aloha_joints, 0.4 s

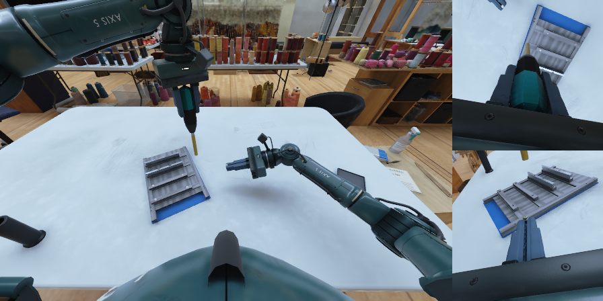R joints 41 33 -51 87 -62 55 -75, 479 -12 88, -1 96 -28, 100 1 0, 2. L joints 112 24 -91 80 -71 102 -88, 492 102 304, 0 1 -100, -56 83 1, 34. Torso joints 322. Base. Head 0 42. Camera 113 0 496, 74 0 -67, 0 -100 0
[1.962, 0.422, -1.588, 1.401, -1.247, 1.777, -1.543, 0.31, 0.719, 0.580, -0.896, 1.510, -1.076, 0.962, -1.301, 0.01, 0.322, 0.000, 0.000, 0.000, 0.001, 0.732]

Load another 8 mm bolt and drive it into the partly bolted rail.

[1.948, 0.198, -1.566, 1.296, -1.240, 1.748, -1.439, 0.00, 0.718, 0.580, -0.897, 1.511, -1.076, 0.962, -1.301, 0.00, 0.321, 0.000, 0.000, 0.000, 0.002, 0.732]
